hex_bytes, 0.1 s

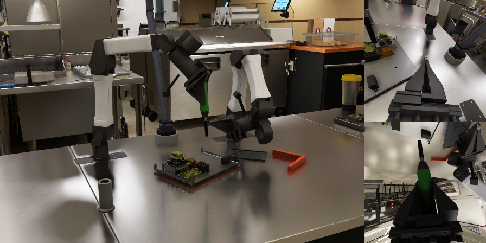R 69 302 1354, 67 72 -19, 27 1 96, 30. L 113 416 1486, -96 25 -11, -11 0 99, 1. Camera 1307, 0 26 96, 100 2 0

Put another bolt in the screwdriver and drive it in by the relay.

7BF90D7A678A7D378ABA7800800800800800800FFF
